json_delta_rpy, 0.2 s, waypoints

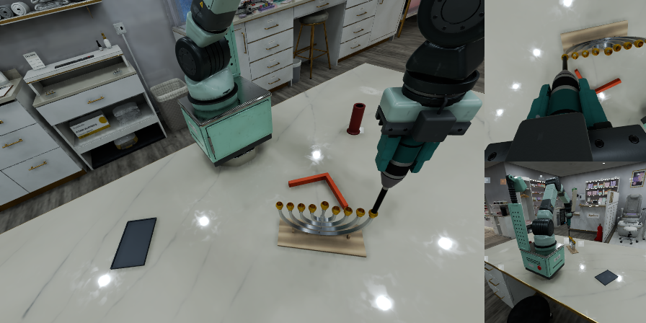R 526 72 1042, 0 0 -100, -69 -73 0, 37. Camera 637 -253 1330, -67 29 -68, 51 84 -15

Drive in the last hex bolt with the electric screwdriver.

{"arm": {"position": {"x": 0.0, "y": 0.0, "z": -4.0}, "rotation": {"roll": -0.1, "pitch": 0.1, "yaw": 0.0}, "grip": 0.22}}
